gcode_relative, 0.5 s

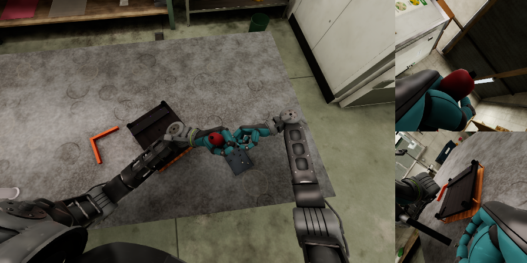R 427 -54 120, -96 17 -20, 23 92 -32, 0, tips 18 41 105, 19 54 107, 7 45 63, -10 43 55. L 338 -28 293, -56 -80 22, -76 39 -51, 0, tips 35 -61 104, 20 -35 71, 5 -35 70, -9 -32 64. Base. Camera 211 22 738, 33 14 -93, 40 -92 0

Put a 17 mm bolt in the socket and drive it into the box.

T1 M100 (thumb) -0.2 0.0 -0.9
